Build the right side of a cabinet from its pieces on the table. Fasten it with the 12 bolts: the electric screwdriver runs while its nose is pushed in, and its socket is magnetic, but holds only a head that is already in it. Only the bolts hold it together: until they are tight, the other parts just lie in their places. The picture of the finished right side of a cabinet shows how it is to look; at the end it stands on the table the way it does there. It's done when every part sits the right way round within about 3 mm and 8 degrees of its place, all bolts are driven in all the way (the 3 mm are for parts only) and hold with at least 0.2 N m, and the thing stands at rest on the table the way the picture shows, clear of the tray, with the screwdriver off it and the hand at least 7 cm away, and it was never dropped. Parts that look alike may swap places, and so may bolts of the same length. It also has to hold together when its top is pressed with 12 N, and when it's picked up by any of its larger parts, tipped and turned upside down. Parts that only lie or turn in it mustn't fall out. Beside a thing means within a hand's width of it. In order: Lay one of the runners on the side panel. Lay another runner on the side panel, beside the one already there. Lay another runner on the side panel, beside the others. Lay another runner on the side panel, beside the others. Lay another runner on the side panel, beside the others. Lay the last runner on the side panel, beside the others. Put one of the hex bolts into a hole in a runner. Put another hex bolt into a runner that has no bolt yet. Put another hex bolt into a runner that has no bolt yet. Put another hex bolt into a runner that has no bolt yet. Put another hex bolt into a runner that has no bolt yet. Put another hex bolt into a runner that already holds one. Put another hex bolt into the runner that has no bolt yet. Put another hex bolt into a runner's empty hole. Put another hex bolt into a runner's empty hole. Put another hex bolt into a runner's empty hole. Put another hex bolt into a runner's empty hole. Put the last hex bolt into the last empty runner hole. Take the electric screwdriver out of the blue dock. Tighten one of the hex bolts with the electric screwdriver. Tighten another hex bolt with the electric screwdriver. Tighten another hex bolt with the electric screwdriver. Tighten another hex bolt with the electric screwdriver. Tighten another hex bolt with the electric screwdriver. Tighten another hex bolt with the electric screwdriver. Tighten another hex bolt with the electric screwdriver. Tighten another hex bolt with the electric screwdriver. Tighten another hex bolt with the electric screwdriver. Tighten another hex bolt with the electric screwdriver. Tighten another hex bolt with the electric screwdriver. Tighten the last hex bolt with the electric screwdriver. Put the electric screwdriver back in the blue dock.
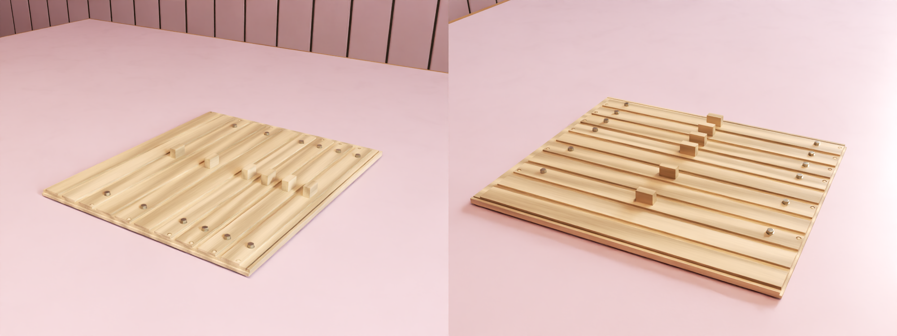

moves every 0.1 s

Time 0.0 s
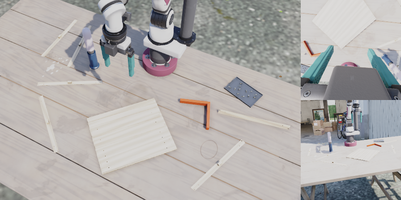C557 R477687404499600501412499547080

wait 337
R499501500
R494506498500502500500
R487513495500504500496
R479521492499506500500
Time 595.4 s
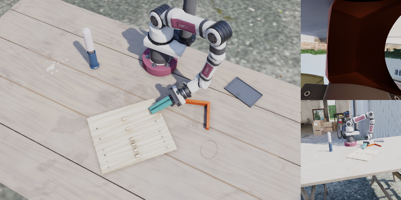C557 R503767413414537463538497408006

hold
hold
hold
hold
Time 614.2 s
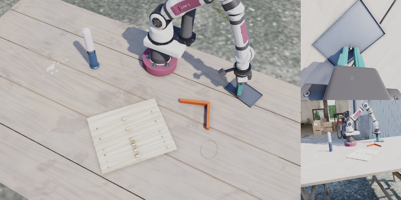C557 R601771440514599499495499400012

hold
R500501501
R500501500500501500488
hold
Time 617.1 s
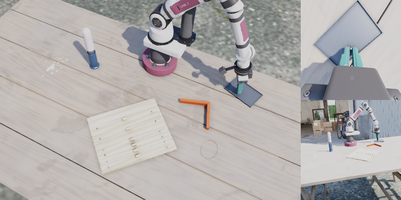C557 R601766439515599499491500400006

R495482476504522495500
R493487469505528494500
R492492466506531493500
R491495464506532492500
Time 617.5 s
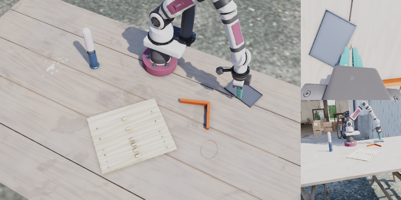C557 R599760427524597499453511412006

R488497463506532492500
R486498464506532492500
R485499463506532492500
R483500462506532492500
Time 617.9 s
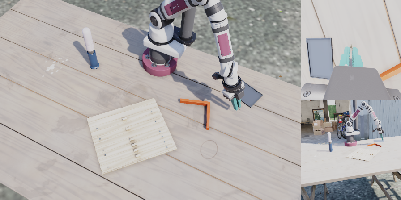C557 R593759411535594495420527446006

R481499461506532492500
R478498462507532491500
R475498463507532490500
R473498464506532490500
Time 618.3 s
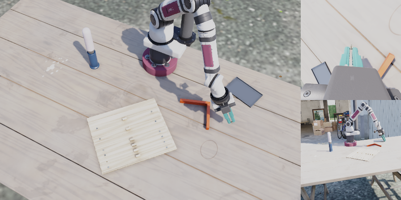C557 R583759394544589486410543493006

R471498465506531489500
R468498465507531488500
R466498465507531488500
R465498466506531488500
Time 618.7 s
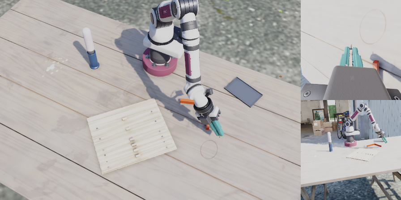C557 R571758381549583475424555533006

R463499468506530487500
R459499470506530486500
R457499472506530486500
R456499475505529486500
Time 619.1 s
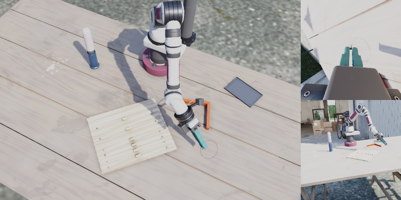C557 R554757367551576460460562567006

R455499478505528485500
R454498480505527484500
R452498481504527484500
R450497483503526485500
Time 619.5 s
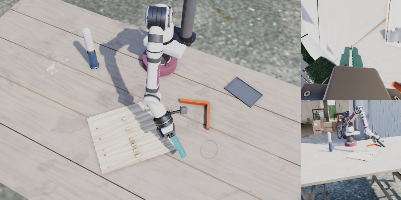C557 R531756356548567443512559580006

R450498487503525484500
R450499490502525484500
R450499492501524484500
R450499495501523483500
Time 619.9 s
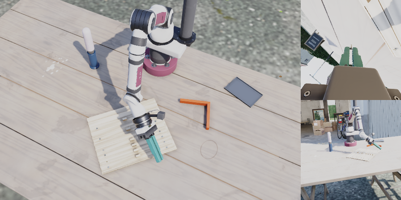C557 R508756352540558429554548569006

R450499497501523483500
R449500499500522483500
R449500501499521483500
R450502504499521483500
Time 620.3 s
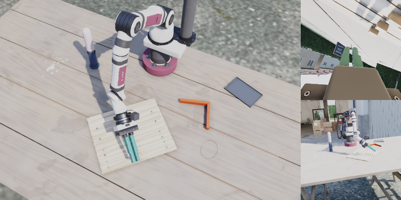C557 R486756351528549417584529546006

R450504507498520483500
R452506509497519483500
R458510509497516486500
R469516507498512490500
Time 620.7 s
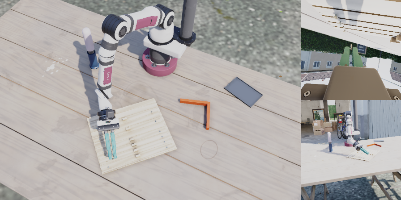C557 R467758355517541410597509522006

R481517504499508493500
R492513501
R499509500
R501507500
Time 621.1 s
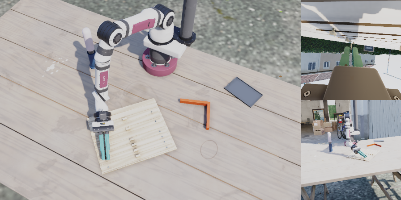C557 R459764356511538408599501512006

hold
R501502501
hold
hold
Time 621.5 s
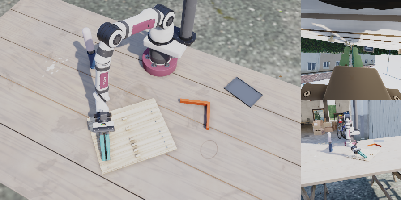C557 R459765356511538408599501513006

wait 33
R501501499501499500500
hold
R501501500
R500501500
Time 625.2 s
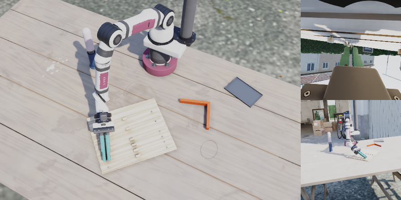C557 R460766356512539409599501514006

R500502500
hold
R500501500
hold
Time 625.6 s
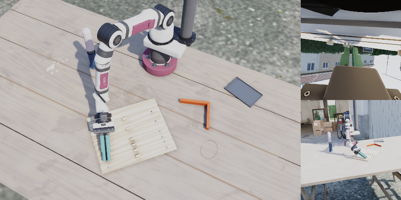C557 R460766356512539409599501514006

hold
hold
hold
hold
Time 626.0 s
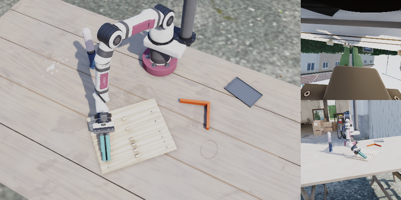C557 R460766356512539409599501514006

hold
hold
hold
hold
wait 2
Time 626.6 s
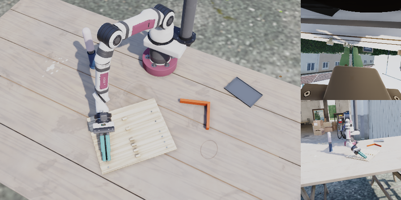C557 R460766356512539409599501514006

R500499500
hold
R499499500
R499500500
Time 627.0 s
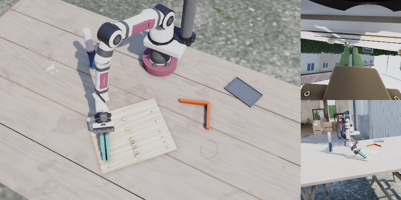C557 R460766356512539409599501514006

R499501500
hold
R500501500
R500502500
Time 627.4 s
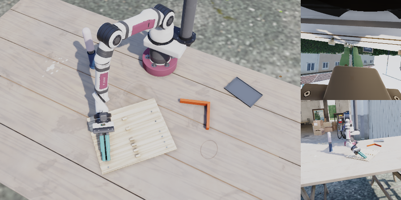C557 R459766356512539409599501514006

hold
hold
hold
hold
hold
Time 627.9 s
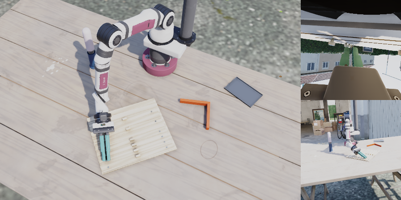C557 R459766356512539409599501514006

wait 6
R500501500
R500500500
hold
R501499499
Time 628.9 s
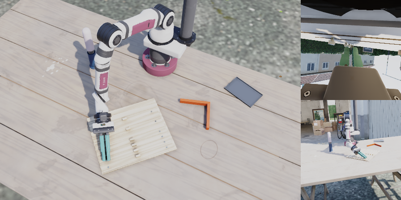C557 R459766356512539409599501514006

R501500499
hold
R500501500
R500501500
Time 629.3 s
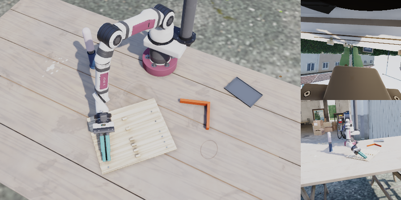C557 R460766356512539409599501514006

R500501500
R500501500
hold
hold
hold
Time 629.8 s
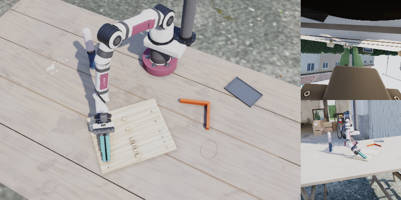C557 R460767356512539409599501514006

hold
hold
hold
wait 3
R500501500
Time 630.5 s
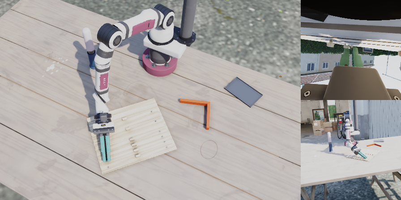C557 R460767356512539409599501514006

hold
R501501500
R501502500
hold
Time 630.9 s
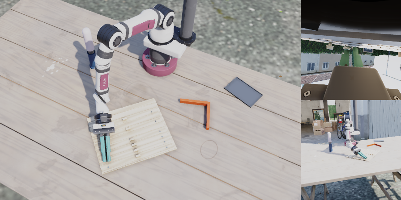C557 R460767356512539409599501513006

R500501500501499500500
hold
hold
hold
hold
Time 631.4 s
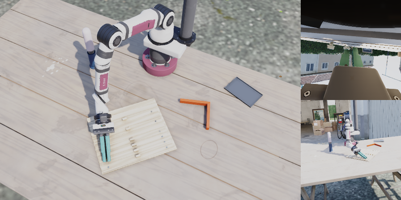C557 R460767356513540409599501514006

hold
hold
hold
hold
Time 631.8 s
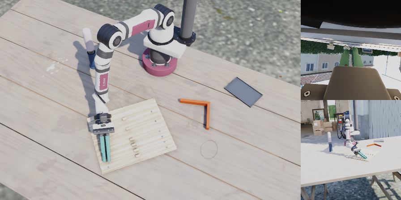C557 R460767356513540409599501514006

hold
R500501501500500500514
R500501501500500500507
R500501500
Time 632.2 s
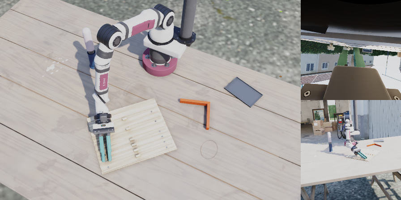C557 R460767356513539409599501514013

hold
hold
hold
hold
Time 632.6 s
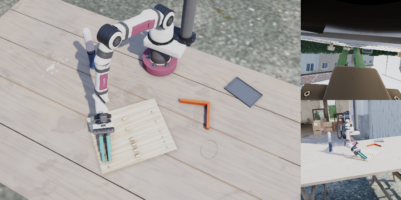C557 R460767356513539409599501514013

hold
hold
hold
hold
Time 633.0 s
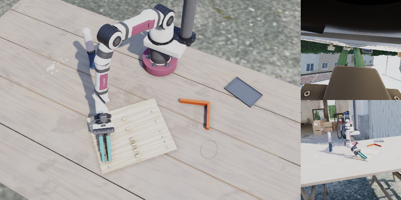C557 R460768356513539409599501514013

hold
hold
hold
hold
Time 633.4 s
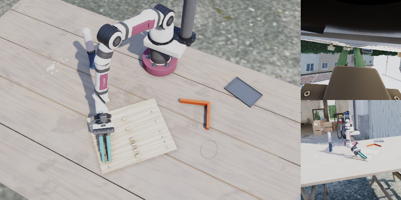C557 R460768356513539409599501514013

hold
hold
hold
hold
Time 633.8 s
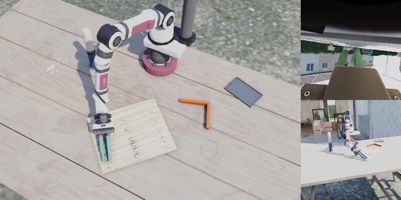C557 R460767356513539409599501514013

hold
hold
hold
hold
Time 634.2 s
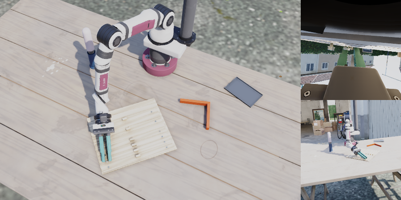C557 R460767356513539409599501514013

hold
hold
hold
hold
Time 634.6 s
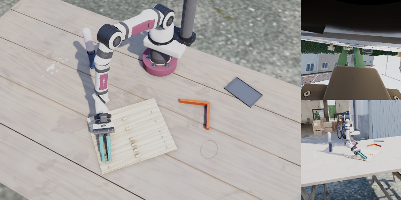C557 R460767356513539409599501514013

hold
hold
hold
hold
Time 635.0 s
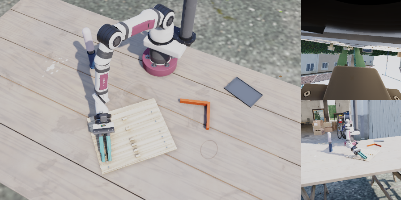C557 R460767356513539409599501514013

hold
hold
hold
hold
hold
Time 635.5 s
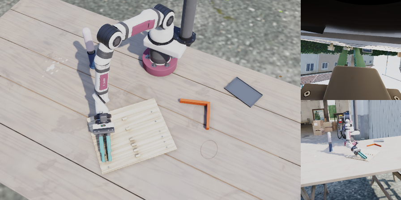C557 R460767356513539409599501514013

hold
hold
hold
hold
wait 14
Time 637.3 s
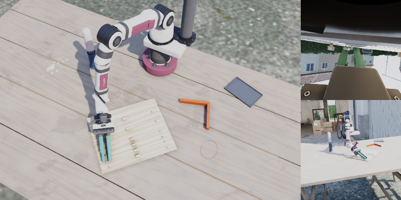C557 R460767356513539409599501514013

hold
hold
hold
hold
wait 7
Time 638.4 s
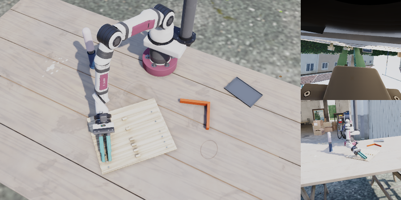C557 R460767356513539409599501514013

hold
hold
hold
hold
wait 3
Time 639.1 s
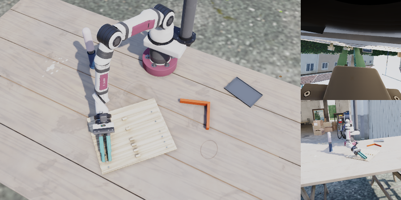C557 R460767356513539409599501514013

hold
hold
hold
hold
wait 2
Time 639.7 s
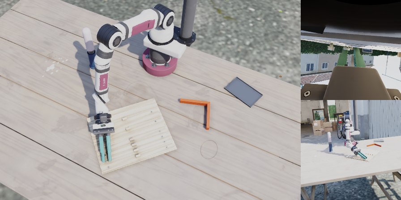C557 R460767356513539409599501514013

hold
hold
hold
hold
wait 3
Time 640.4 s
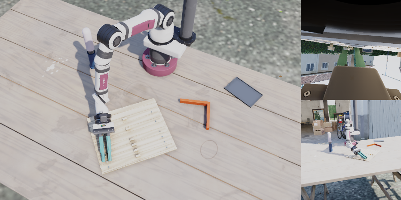C557 R460767356513539409599501514013

R500495500
R500487501
R497477507503500504500
R492472517508500508510
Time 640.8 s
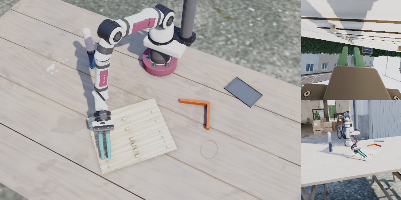C557 R460764357512540409599502514013

R488472528513500512500
R485476537516499515518
R485480542517498516500
R486483546518498515509
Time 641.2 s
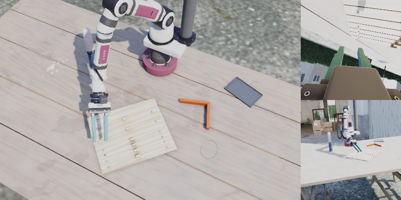C557 R454752370503559419597518517031

R488485547519497514500
R489485548519497513508
R490487545518497511500
R491489543517496509505
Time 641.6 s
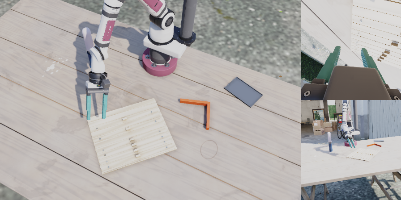C557 R449744393491579439590533529048

R492491539515497508500
R493493534513498506505
R494493531512497505500
R496493530512497505504
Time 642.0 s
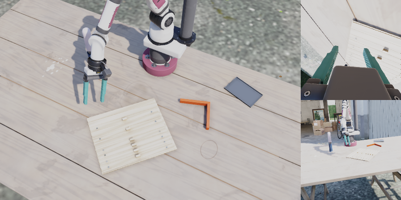C557 R446740406485587453586535538058

R496493532513497505500
R495493534513497504500
R496491540515496504500
R497489546517496504500
